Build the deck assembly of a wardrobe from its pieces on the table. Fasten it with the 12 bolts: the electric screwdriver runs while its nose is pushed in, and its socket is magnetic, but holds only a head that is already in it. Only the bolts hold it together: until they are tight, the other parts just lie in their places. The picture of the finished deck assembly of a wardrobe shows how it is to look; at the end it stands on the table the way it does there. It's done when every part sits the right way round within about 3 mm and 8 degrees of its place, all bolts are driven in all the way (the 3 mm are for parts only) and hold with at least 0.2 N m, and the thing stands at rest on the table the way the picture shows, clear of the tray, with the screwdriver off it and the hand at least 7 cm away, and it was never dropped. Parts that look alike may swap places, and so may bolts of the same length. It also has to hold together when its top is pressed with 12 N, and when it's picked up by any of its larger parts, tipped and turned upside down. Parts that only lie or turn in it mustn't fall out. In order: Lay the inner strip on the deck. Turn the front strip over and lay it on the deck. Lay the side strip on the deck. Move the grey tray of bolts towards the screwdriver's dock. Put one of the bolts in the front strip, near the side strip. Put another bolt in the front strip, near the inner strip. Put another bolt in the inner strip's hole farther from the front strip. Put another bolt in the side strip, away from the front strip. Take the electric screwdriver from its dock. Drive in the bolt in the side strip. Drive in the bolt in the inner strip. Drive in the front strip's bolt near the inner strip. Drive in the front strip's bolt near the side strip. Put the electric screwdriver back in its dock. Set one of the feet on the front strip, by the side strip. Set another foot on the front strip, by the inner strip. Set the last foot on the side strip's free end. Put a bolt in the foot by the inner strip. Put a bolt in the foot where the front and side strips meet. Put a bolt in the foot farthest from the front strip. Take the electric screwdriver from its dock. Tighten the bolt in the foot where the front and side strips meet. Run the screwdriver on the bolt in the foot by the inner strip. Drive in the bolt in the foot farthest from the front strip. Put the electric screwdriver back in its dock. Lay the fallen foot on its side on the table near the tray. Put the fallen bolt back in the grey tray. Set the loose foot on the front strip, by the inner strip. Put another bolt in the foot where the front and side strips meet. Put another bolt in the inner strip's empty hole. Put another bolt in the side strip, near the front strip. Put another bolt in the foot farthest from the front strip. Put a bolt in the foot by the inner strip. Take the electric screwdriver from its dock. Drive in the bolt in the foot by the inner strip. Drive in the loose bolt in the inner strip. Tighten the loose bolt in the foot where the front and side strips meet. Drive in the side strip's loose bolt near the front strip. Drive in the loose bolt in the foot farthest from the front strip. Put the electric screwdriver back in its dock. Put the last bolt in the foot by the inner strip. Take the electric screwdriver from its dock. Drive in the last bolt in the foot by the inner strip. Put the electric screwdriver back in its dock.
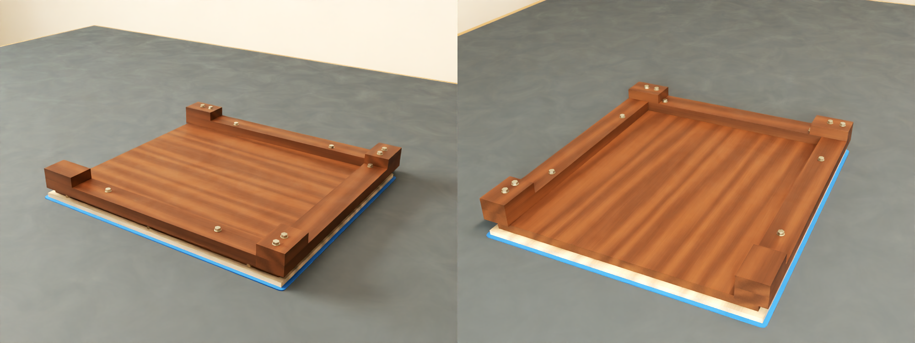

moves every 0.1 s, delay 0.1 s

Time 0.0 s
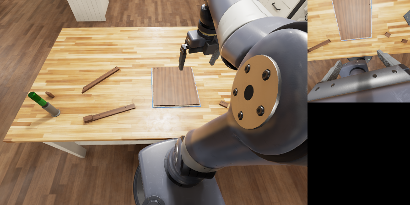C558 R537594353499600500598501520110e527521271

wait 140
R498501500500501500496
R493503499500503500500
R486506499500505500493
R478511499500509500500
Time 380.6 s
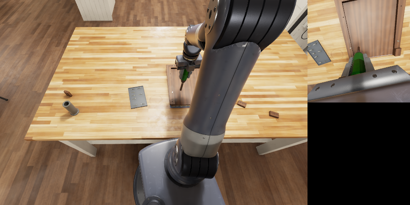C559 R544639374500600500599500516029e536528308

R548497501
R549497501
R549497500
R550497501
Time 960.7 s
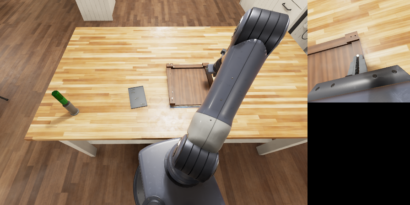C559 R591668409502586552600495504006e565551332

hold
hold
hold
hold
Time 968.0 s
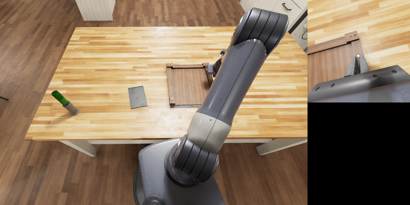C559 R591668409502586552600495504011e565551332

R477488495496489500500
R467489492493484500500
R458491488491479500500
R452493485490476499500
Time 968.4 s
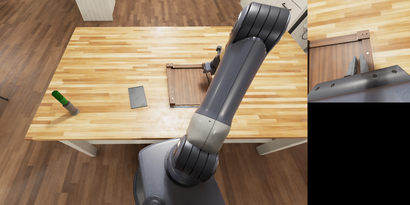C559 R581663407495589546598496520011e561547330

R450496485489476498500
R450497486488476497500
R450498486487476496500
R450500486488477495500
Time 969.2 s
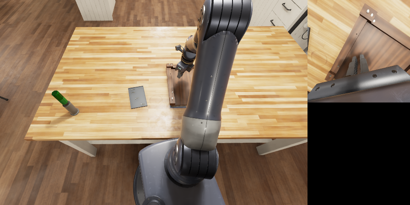C559 R538662395489599504561503579011e539543332

R454498487491480488500
R455498487492481487500
R455498488493482486500
R456498490494482485500
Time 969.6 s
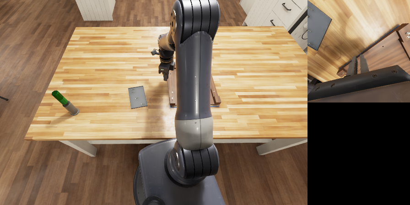C559 R518661389509599489536507593011e523545334

R454499491495482484500
R454501491497484484500
R455502492499484483500
R457503493500485483500
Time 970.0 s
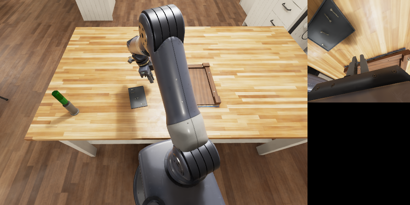C559 R496661384539592489509508599011e499553333

R457506492502485483500
R458509491503486483500
R458511492505487484500
R459512494506487485500
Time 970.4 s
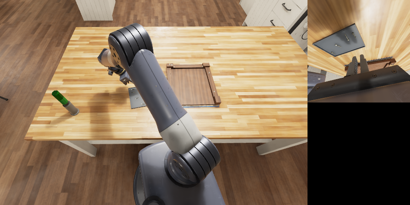C559 R477664381563578503488505599011e480566330

R465511494506489487500
R471510494505491489500
R480507495504494493500
R488503497503496496500
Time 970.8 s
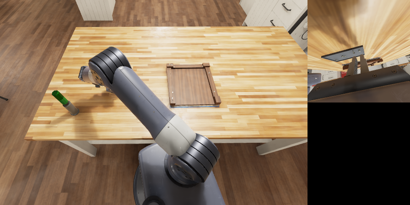C559 R463669379574565518475501597011e470576326

R495500499
hold
R501499499500500500500
hold
hold
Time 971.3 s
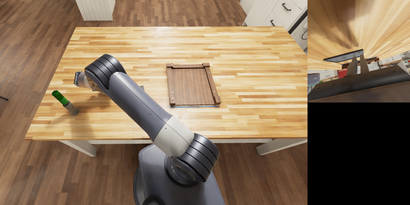C559 R460670378575562523471500596011e467579324

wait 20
R502500500
R505500501
R510501502
R515502504
R518504505
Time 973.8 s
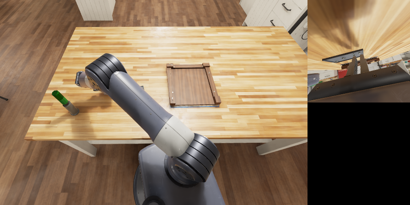C559 R462670379575562523471500596011e467579325

R518504505
R514505505
R510505503
R506504501
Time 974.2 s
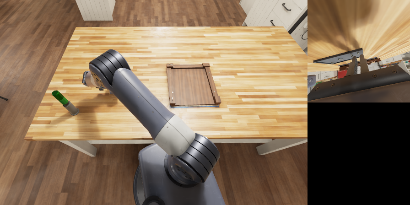C559 R469673381575562523472500596011e470578328

R503502500
R502501500
hold
R501499499500500500503
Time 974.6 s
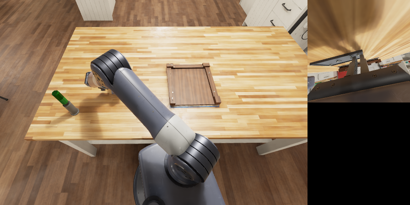C559 R470674382575562523471500596011e470578328

hold
R501499499500500500495
hold
hold
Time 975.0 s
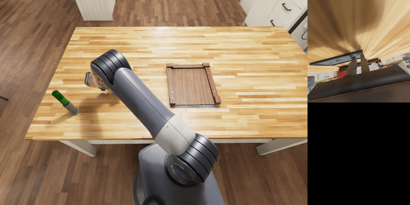C559 R470674382575562523471500596014e470578328

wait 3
R501500499
hold
R501501499
R501502499
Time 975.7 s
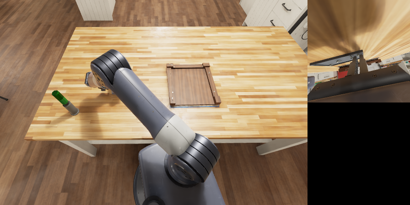C559 R470674381576562522472500596008e470578328

R501502499
hold
R501500500500500500492
hold
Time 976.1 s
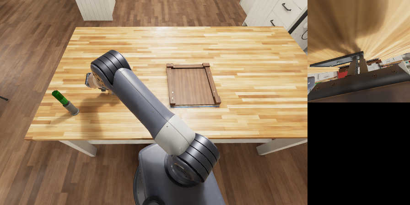C559 R470675381576562522471500596008e470579328

hold
R501499499
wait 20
R501498499
R502495500
R505489501498501501500
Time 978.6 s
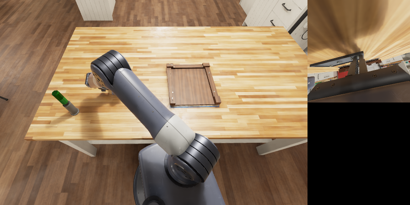C559 R470675381576561522472500596006e470579328

R510484502495503503500
R517480504491505506500
R525476506486507508500
R533478508482509512500
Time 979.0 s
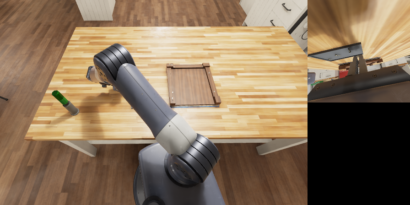C559 R474669383573566515475506597006e475573330

R538484510479511517500
R539490512479511522500
R538493513481510525500
R538496514485508527500
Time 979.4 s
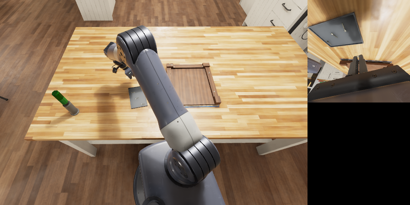C559 R491661388550584479485533593006e498564341

R540499516488508530500
R540500518494508531500
R541500518499507531500
R542499518504507531500
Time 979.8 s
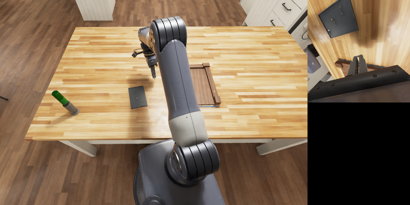C559 R505661395511592463480539590006e515562346

R540501519509507530500
R538502520512507527500
R532504519512506522500
R524507515510504516500
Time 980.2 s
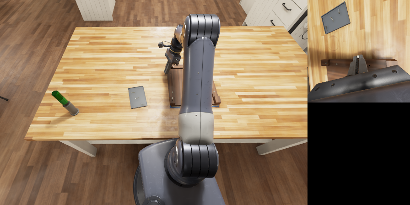C559 R524662405462590477477515596006e542563348

R517509510507503510500
R509508505504502505500
R503506502
R500503500
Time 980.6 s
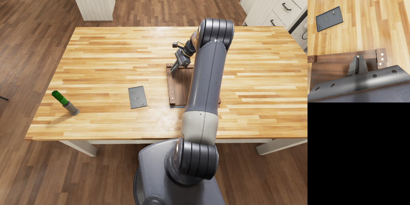C559 R531665409449585486479503598006e548566350

R499500499
hold
hold
hold
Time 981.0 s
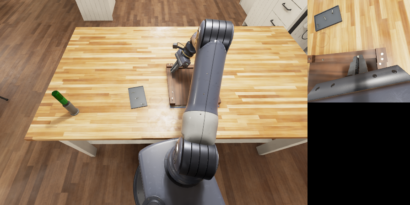C559 R530666409449585486479504598006e548566350

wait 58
R500500499502500500500
R500501500504500501500
R500501500
R500501500
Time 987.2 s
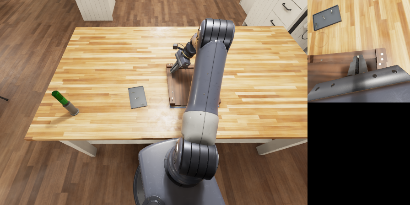C559 R530666409449585489479500598006e548565349

R500502499
R501501499
R501500500
R500500500
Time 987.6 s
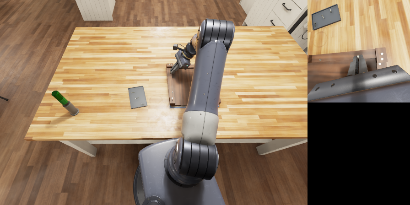C559 R531667410449585489479500598006e548566349

R500501499
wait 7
R500500499
R500499499
R500498499
R499497498
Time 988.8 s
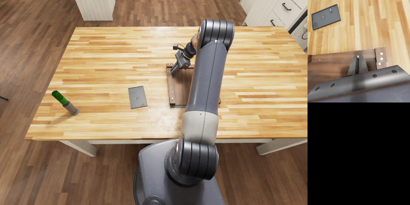C559 R531667410449585489479500598006e548566350

hold
R500499499
R501501499
hold
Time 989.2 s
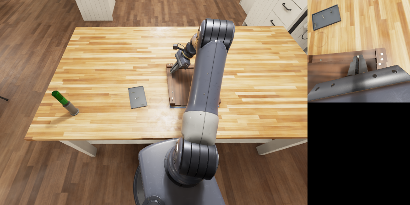C559 R530667409449585489479500598006e548566349

R500500499
R500500499
R500501499
hold
hold
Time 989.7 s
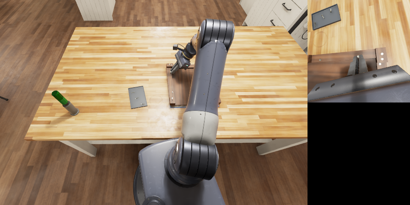C559 R530667409449585489479500598006e548566349

hold
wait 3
R500500499
R500501499
R500502499
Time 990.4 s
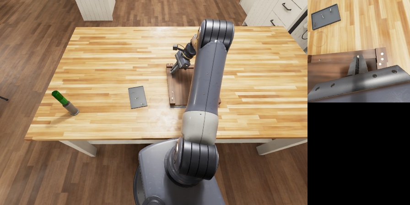C559 R530668409449585489479500598006e548566350

hold
R500501500
R500502500
hold
